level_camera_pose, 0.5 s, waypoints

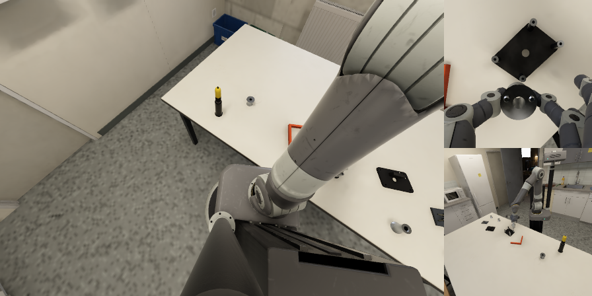R 486 636 243, 18 98 -3, 3 -3 -100, 26, tips 0 -26 175, 30 95 176, 0 23 178, -30 95 176. Base. Head 7 68. Camera 764, 0 93 37, 100 0 0
R621659311518598497503497400026t500500500i500500500m500500500r500500500 B500500500 E500500

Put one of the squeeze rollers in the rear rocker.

R624669308518598497502497400011t500518493m500470487
